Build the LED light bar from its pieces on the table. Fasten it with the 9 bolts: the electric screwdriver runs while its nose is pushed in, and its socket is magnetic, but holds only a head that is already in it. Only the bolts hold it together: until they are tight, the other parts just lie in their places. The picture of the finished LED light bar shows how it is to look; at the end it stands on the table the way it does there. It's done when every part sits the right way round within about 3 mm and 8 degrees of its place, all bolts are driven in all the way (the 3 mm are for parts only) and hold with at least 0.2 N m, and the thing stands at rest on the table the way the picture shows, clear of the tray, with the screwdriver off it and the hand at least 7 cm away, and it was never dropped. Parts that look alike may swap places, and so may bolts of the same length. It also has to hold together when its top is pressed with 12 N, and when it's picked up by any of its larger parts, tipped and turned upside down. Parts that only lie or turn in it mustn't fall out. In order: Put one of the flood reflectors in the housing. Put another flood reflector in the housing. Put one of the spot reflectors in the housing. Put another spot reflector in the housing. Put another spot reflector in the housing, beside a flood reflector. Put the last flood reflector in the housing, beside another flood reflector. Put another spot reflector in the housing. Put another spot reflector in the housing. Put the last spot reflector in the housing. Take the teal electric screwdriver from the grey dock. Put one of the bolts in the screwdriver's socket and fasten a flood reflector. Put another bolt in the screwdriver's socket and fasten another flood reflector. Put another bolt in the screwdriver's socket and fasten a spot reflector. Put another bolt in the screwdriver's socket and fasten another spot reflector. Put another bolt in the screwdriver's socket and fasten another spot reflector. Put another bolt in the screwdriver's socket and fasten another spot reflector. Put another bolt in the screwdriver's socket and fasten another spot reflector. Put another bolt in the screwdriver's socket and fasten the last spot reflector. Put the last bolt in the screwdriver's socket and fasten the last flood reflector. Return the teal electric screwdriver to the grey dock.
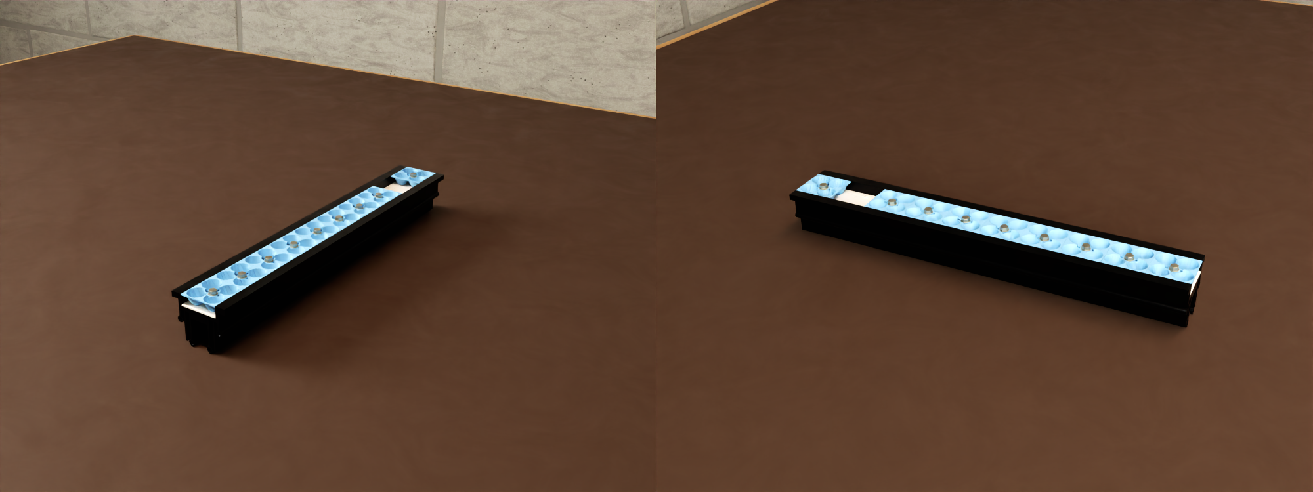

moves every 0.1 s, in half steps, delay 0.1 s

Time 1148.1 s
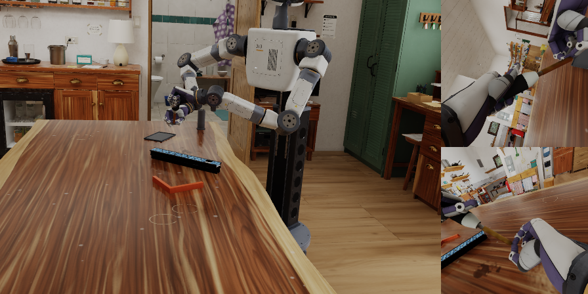C516 R453622756505553415401492489000t517541606i519553608m507545563r490543557l478542551e462564872 L448596725423560479557552436000t566404578i521468580m506473564r489475555l473472548e575603714

R503500498497520517500 L505508494502484486500e496504522
R504502499498520518500t502505497 L508506497502484486500e498500511
R503500500496520518500i501495496 L507502500502484489500
R503502500496518515500t502503498i501497497m500500501l501500501 L507500503502486489500e495504513
R502502499498514511500m500500502r500500501 L505496504501490492500
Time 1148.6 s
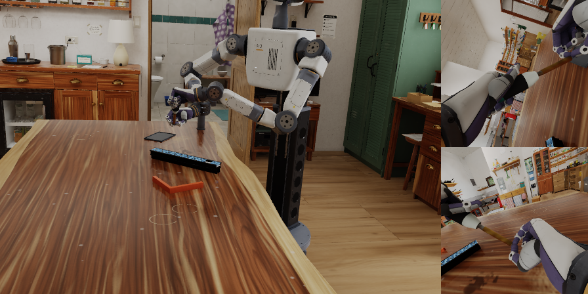C516 R453622756480549415404475508000t518541606i519553608m507545563r490543556l478542551e467577868 L450598723435570471572545447000t566404578i521468580m506473564r489475555l473472548e573604720

R502500499499506506500t501504498i501496497 L501496502
R500500500500496497500i501495497 L497496502501502502500
R498500501502486489500m500500499 L496496505499510508500
R497498500505476479500t501505498r500500499 L495494506499518516500
R497498500506470474500m500500498l500500499 L495494506500522520500
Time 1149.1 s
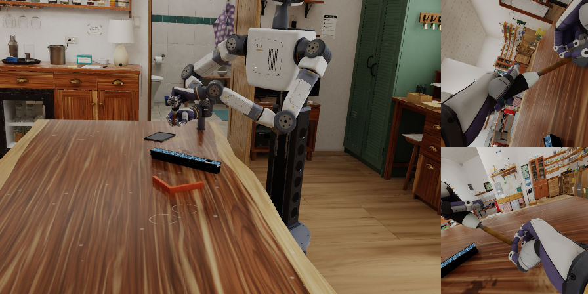C516 R453622756480549415404474508000t518541606i519553607m507545565r490543557l479542552e467577868 L449597724435570470572545447000t567404578i521468580m506473564r489475555l473472548e573604719

R496498498506468471500t500503499i500496498 L495492506498524521500
R496500498505468472500m500500501r500500501l500500501 L495494506498522521500
R496498498506470474500t501502499l500499502 L495492506498520518500
R497498500505474477500m500499503r500499502e495466513 L495494506500518514500
R499498498503480483500i501497498 L498494504501516512500
